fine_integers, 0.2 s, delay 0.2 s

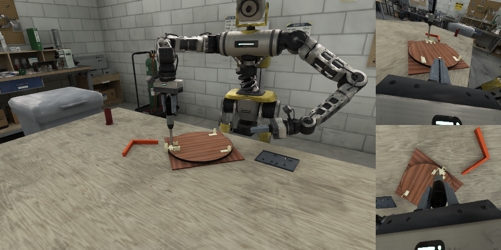R 565 -172 205, 0 0 -100, 0 -100 0, 31. L 391 130 100, 31 -94 -15, -95 -31 0, 2. Base. Camera 1280 329 481, -80 -47 -37, -49 87 -4
56528,-17221,20520,31371,-10,37,3070,39109,13043,9961,15621,-11357,13529,161,0,0,0

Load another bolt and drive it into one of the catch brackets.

53218,-11338,23729,31402,24,47,2071,39113,13056,9934,15623,-11358,13529,8,1,4,-1
